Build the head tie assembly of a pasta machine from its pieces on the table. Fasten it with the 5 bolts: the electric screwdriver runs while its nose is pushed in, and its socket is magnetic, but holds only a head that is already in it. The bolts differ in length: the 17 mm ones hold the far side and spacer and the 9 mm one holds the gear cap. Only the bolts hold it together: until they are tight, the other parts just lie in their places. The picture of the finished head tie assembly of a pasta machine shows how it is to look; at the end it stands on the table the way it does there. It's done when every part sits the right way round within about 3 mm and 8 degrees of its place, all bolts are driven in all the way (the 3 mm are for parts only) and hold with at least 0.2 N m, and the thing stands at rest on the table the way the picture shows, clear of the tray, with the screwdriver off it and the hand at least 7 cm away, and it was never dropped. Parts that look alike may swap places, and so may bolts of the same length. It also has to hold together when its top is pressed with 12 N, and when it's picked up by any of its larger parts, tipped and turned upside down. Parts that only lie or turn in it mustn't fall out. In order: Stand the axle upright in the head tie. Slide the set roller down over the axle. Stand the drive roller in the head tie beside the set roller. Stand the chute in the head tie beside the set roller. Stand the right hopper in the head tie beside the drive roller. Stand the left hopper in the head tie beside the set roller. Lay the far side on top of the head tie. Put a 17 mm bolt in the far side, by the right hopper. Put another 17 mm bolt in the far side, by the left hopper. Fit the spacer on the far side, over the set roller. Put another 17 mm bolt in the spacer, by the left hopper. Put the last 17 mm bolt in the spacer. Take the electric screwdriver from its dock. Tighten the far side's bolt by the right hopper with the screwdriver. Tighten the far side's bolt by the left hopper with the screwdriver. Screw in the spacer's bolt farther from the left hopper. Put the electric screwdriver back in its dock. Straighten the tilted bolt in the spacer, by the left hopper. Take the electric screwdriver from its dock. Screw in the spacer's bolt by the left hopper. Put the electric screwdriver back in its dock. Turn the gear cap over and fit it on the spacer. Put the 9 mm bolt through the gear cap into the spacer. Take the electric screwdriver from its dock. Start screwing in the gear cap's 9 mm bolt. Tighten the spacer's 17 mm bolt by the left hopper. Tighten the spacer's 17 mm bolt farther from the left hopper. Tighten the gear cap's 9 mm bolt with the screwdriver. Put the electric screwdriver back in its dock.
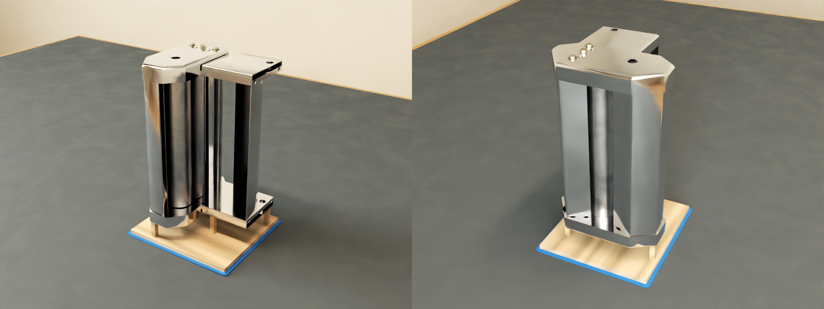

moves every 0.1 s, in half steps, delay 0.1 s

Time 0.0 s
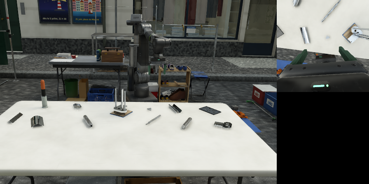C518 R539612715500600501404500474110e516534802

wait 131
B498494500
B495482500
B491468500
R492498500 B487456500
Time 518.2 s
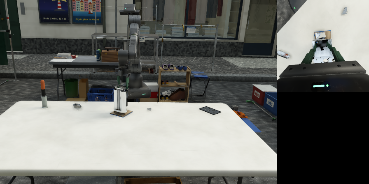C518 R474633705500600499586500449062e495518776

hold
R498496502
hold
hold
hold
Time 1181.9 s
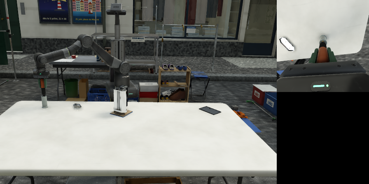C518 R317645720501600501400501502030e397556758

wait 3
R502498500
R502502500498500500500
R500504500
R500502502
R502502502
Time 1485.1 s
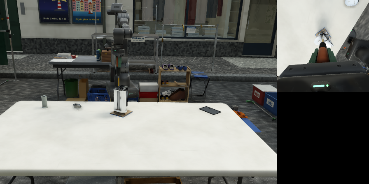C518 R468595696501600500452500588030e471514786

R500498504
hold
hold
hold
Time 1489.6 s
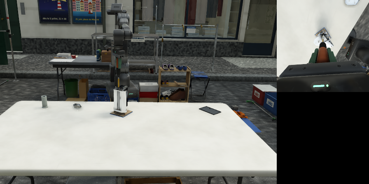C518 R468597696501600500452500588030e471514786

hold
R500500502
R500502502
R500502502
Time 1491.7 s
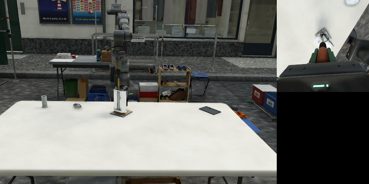C518 R468598696501600500452500588030e471515786

hold
hold
hold
hold
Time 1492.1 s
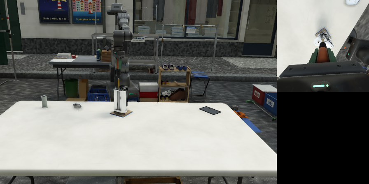C518 R468598696501600500452500588030e471515786

hold
hold
hold
hold
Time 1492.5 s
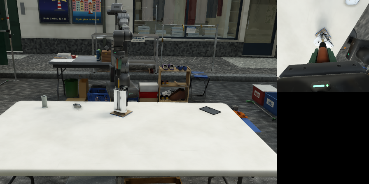C518 R468598696501600500452500588030e471515786

hold
hold
hold
hold
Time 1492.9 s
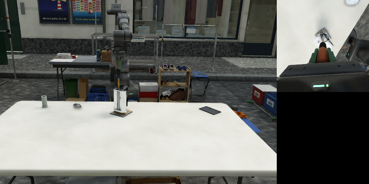C518 R468598696501600500452500588030e471515786

hold
hold
hold
hold
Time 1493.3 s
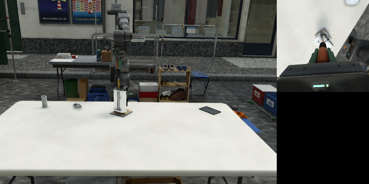C518 R468598696501600500452500588030e471515786

hold
hold
hold
hold
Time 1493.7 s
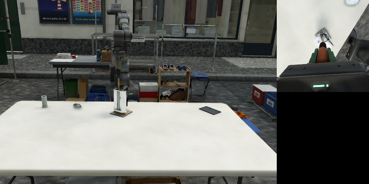C518 R468598696501600500452500588030e471515786

hold
hold
hold
hold
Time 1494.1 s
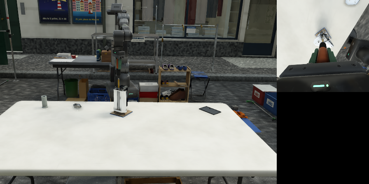C518 R468598696501600500452500588030e471515786

hold
hold
hold
hold
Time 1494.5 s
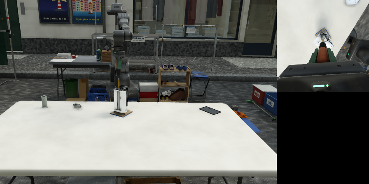C518 R468598696501600500452500588030e471515786

hold
hold
hold
hold
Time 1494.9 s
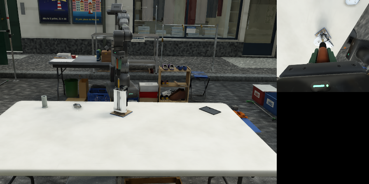C518 R468598696501600500452500588030e471515786

hold
hold
hold
hold
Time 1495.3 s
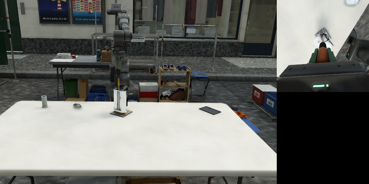C518 R468598696501600500452500588030e471515786

hold
hold
hold
hold
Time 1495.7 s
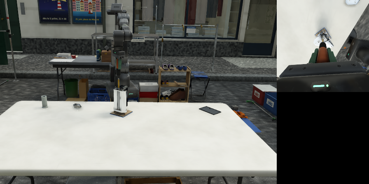C518 R468598696501600500452500588030e471515786

hold
hold
hold
hold
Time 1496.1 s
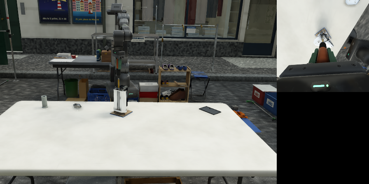C518 R468598696501600500452500588030e471515786

hold
hold
hold
hold
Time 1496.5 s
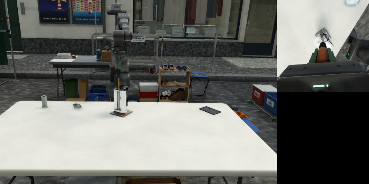C518 R468598696501600500452500588030e471515786

hold
hold
hold
hold
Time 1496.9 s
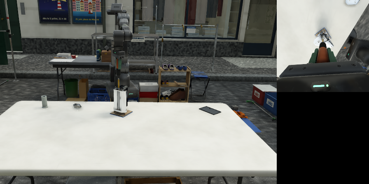C518 R468598696501600500452500588030e471515786

hold
hold
hold
hold
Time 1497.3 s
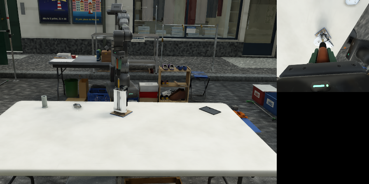C518 R468598696501600500452500588030e471515786

hold
hold
hold
hold
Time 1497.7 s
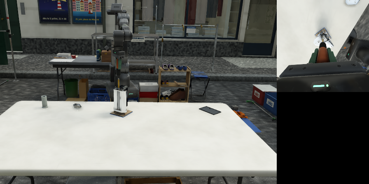C518 R468598696501600500452500588030e471515786

hold
hold
hold
hold
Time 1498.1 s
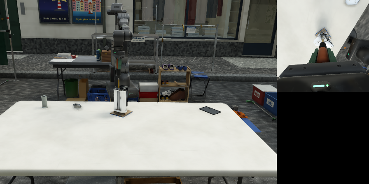C518 R468598696501600500452500588030e471515786

hold
hold
hold
hold
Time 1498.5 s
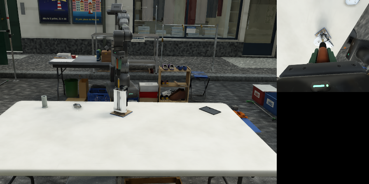C518 R468598696501600500452500588030e471515786

hold
hold
hold
hold
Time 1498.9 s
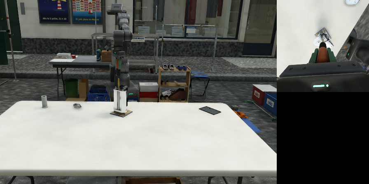C518 R468598696501600500452500588030e471515786

hold
hold
hold
hold
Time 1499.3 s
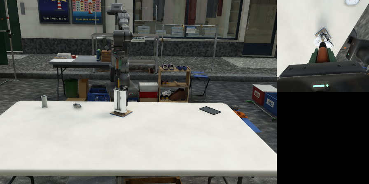C518 R468598696501600500452500588030e471515786

hold
hold
hold
hold
